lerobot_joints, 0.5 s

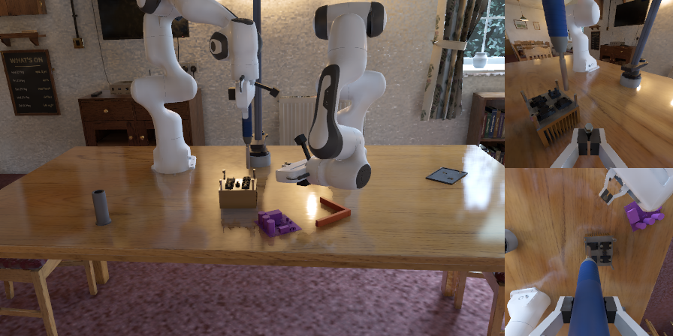R joints 21 -12 28 136 7 56 -45, 359 2 299, -1 0 -100, 100 0 -1, 32. L joints 10 30 -3 128 58 96 18, 400 135 130, -64 -76 -13, -77 64 0, 3. Camera 1678 177 585, -93 -11 -34, -11 99 -4
{"right_j1.pos": 21.1, "right_j2.pos": -12.4, "right_j3.pos": 28.4, "right_j4.pos": 135.9, "right_j5.pos": 7.3, "right_j6.pos": 55.5, "right_j7.pos": -45.2, "right_grip.pos": 40, "left_j1.pos": 10.3, "left_j2.pos": 30.3, "left_j3.pos": -2.9, "left_j4.pos": 128.1, "left_j5.pos": 57.7, "left_j6.pos": 95.6, "left_j7.pos": 17.6, "left_grip.pos": 4}

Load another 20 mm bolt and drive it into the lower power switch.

{"right_j1.pos": 22.2, "right_j2.pos": 2.5, "right_j3.pos": 32.4, "right_j4.pos": 114.4, "right_j5.pos": -1.4, "right_j6.pos": 64.1, "right_j7.pos": -34.8, "right_grip.pos": 0, "left_j1.pos": 10.3, "left_j2.pos": 30.3, "left_j3.pos": -2.9, "left_j4.pos": 128.1, "left_j5.pos": 57.7, "left_j6.pos": 95.6, "left_j7.pos": 17.6, "left_grip.pos": 0}
